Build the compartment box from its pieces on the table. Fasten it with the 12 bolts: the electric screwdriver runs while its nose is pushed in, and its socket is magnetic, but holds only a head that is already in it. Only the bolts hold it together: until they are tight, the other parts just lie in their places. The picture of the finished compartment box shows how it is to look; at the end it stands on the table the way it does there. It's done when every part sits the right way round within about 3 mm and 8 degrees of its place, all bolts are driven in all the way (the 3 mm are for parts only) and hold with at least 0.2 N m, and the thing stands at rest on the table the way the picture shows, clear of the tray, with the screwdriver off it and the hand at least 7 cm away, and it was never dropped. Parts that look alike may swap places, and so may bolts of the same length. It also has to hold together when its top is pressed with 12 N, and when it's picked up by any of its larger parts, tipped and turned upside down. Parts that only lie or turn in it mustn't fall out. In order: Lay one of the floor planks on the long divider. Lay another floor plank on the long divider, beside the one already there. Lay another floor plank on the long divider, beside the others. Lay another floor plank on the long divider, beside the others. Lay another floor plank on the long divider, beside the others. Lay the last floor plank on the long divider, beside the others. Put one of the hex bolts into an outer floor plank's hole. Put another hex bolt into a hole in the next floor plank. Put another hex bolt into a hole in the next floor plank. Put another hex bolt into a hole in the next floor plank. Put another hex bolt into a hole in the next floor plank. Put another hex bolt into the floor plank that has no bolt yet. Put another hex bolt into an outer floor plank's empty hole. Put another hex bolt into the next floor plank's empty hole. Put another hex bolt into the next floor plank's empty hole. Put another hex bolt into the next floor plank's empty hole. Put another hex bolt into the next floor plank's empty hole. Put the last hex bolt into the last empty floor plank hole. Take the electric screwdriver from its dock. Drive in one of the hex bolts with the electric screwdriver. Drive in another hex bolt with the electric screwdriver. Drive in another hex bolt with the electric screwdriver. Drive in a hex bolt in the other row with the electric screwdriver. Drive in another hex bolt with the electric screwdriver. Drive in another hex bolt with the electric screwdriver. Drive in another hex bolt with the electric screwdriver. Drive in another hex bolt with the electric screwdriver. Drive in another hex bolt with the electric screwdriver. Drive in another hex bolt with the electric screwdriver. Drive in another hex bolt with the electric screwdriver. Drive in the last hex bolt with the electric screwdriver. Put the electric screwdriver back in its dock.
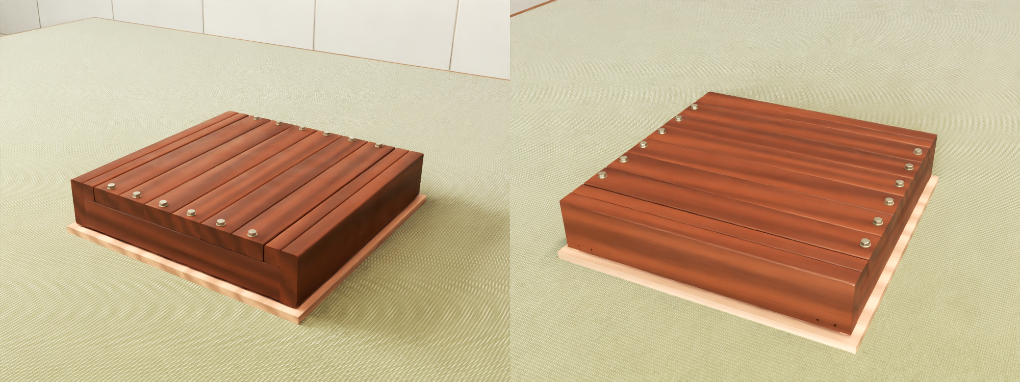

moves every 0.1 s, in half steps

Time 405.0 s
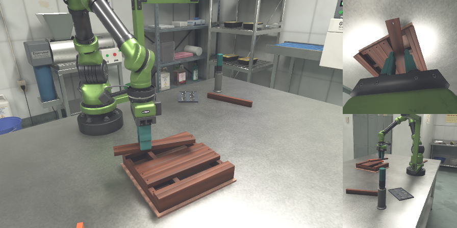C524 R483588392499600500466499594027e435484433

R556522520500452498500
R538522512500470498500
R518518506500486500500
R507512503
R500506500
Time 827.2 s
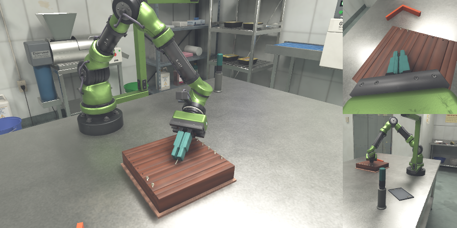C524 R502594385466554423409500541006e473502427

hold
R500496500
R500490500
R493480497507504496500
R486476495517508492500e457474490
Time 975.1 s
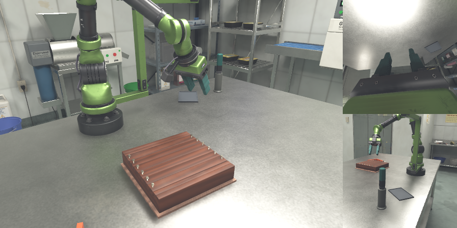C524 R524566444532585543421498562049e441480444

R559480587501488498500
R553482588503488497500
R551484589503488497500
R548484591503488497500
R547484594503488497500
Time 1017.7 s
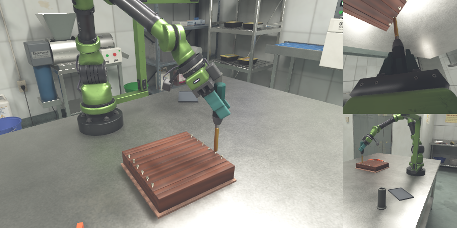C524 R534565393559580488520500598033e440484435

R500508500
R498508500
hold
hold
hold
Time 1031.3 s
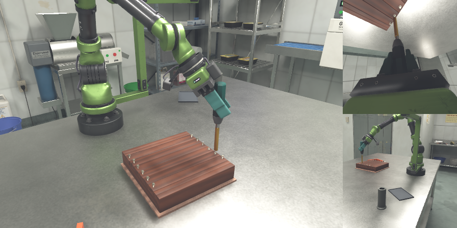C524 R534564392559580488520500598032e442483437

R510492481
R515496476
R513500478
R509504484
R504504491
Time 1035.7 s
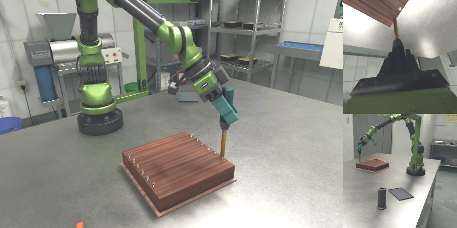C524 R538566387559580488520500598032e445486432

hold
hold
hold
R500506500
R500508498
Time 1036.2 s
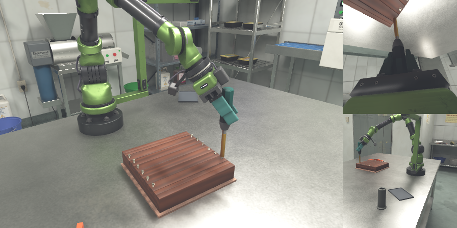C524 R538566387559580488520500598032e445486432

R500510498
R500510498
R500510500
hold
R500510500
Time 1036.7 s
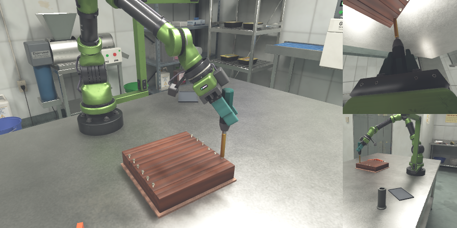C524 R538567387559580488520500598032e445486431

hold
R500510498
R500510498
hold
R500510500
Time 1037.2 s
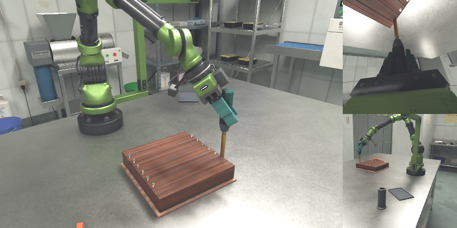C524 R538567387559580488520500598032e445486431

hold
hold
hold
hold
R500510498
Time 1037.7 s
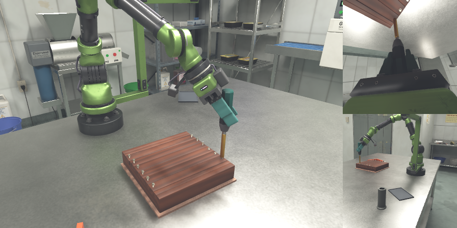C524 R538567387559580488520500598032e445486431

R499510496
R499510496
hold
R500512498
hold
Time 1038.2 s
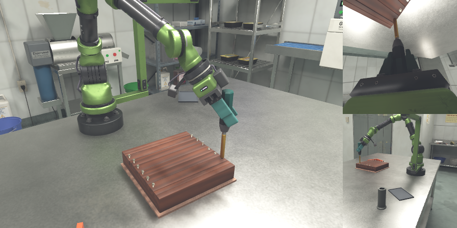C524 R538568387559580488520499598032e445486431

hold
hold
hold
hold
hold
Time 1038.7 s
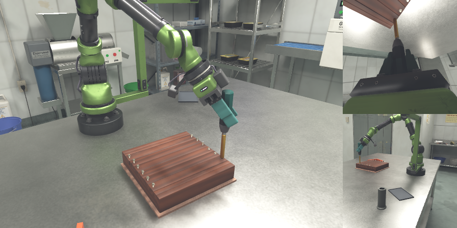C524 R538568387559580488520499598032e445486431

R500512498
hold
R500510498
hold
hold
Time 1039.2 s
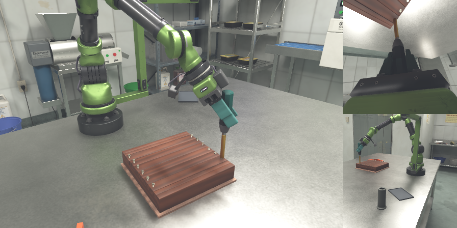C524 R538568387559580488520500598032e445487431

R500512498
hold
R500510498
hold
hold
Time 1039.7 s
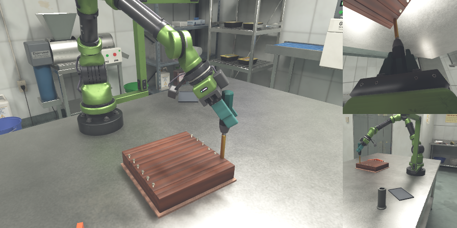C524 R538568387559580488520500598032e445487430

R500512498
hold
R500510498
hold
hold
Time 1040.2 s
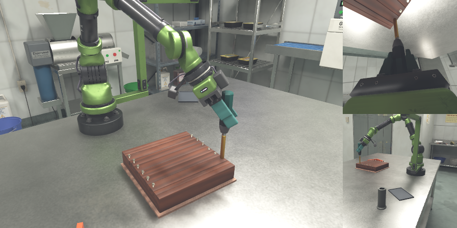C524 R538568387559580488520500598032e445487430

R500510498
R500512498
hold
R500510498
hold
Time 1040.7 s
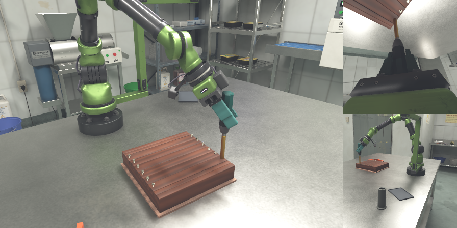C524 R538569387559580488520500598032e445487430

hold
R500510498
hold
R499512496
hold
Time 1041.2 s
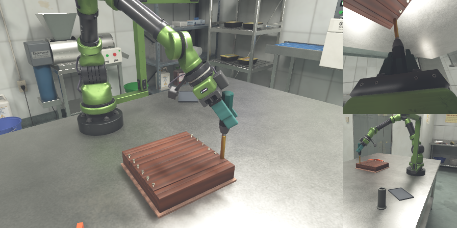C524 R538569387559580488520500598032e445487430

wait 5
R500508498
R498502500
R498496500
R498494500
R500492500
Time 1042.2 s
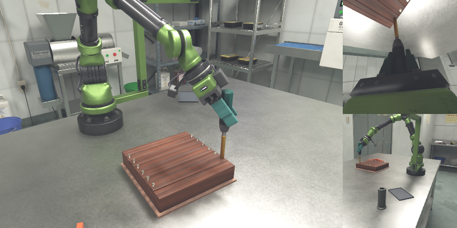C524 R538568387559580488520500598032e445486431

R500490500
R500488500
R500496500
hold
hold
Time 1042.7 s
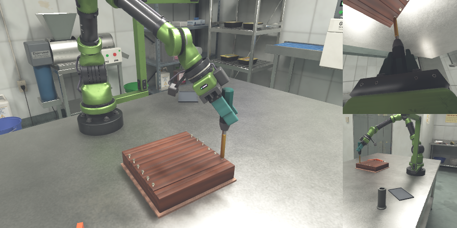C524 R538567387559580488520500598032e445486431

R498498500
hold
R500496500
hold
hold
R500498500
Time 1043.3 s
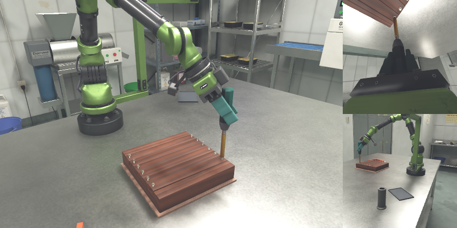C524 R538566387559580488520500598032e445486432

R500496500
hold
hold
hold
R500498500
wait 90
R498498499
R493494497
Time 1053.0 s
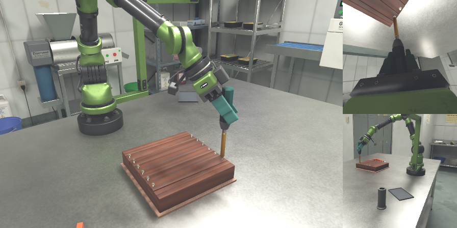C524 R538566387559580488520500598032e445486432

R488490493
R472486484
R454484472
R435488460
R423492452
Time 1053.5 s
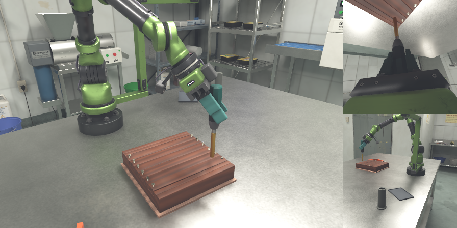C524 R528563381559580488520500598032e439484433

R414494446
R411496445500500502500
R412496447
R414496446502500501500
R421494451
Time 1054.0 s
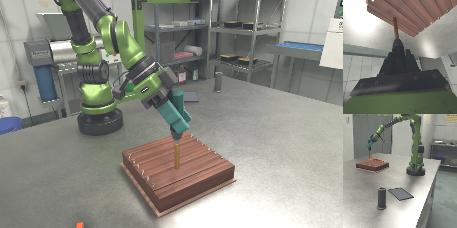C524 R505562367559580488520500598032e429485431

R433494458
R452498468
R468500479e497502497
R484498491
R495496497
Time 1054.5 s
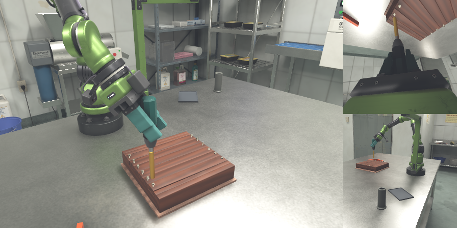C524 R493561360559580489520499598032e425485430

hold
hold
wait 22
R500500500
R500502500
R500506500
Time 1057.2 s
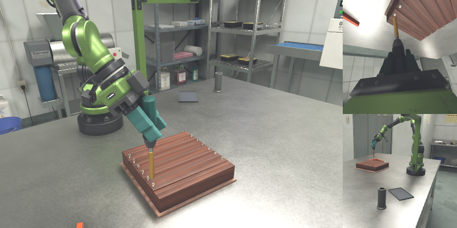C524 R493561360558580489520499598032e425486430

R500508502
R500510502
R500510502
R500510502
R500508502
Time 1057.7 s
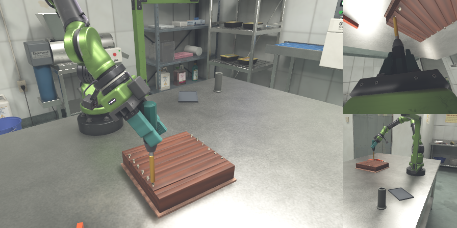C524 R493564360558580489520499598032e425486429

R502506500
hold
hold
R498498500
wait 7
R500502500
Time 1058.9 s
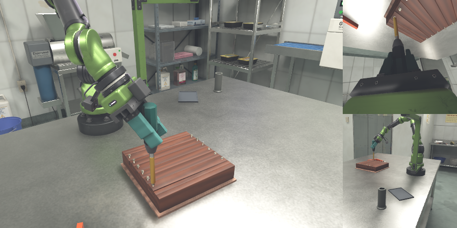C524 R493565360558580489520499598032e425486428

R500504500
R500506500
R500506500
R500508500
hold
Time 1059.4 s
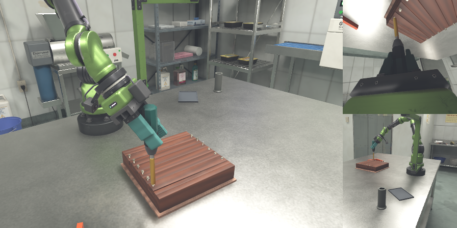C524 R494566360558580489520499598032e425486428

hold
hold
hold
hold
hold
R500506500
